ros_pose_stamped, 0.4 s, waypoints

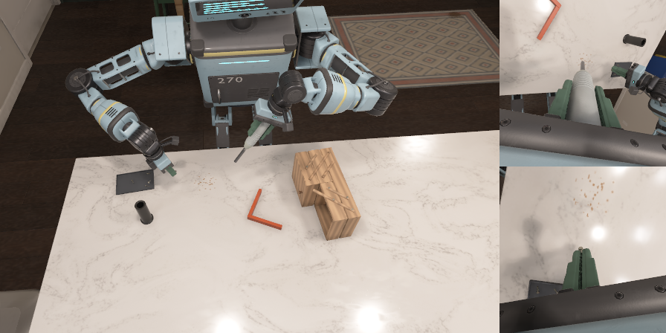R 359 -294 90, -1 30 -96, 86 49 15, 2. L 402 20 322, 0 -47 -88, 1 -88 47, 32. Base. Camera 1159 -60 1166, -60 4 -80, 8 100 -1
right_pose: {position: {x: 0.3591, y: -0.2939, z: 0.0899}, orientation: {x: -0.489, y: -0.859, z: -0.129, w: 0.076}}
right_gripper: {position: 0.0017}
left_pose: {position: {x: 0.4023, y: 0.0204, z: 0.3220}, orientation: {x: 0.970, y: 0.006, z: 0.000, w: 0.244}}
left_gripper: {position: 0.0324}
base: {forward: 0.0000, left: 0.0000, turn_left: 0.000}

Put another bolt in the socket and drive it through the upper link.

right_pose: {position: {x: 0.3801, y: -0.2011, z: 0.1212}, orientation: {x: -0.609, y: -0.752, z: -0.195, w: 0.159}}
right_gripper: {position: 0.0000}
left_pose: {position: {x: 0.3980, y: -0.0144, z: 0.3066}, orientation: {x: 0.959, y: 0.003, z: -0.001, w: 0.283}}
left_gripper: {position: 0.0012}
base: {forward: -0.0001, left: -0.0001, turn_left: 0.000}
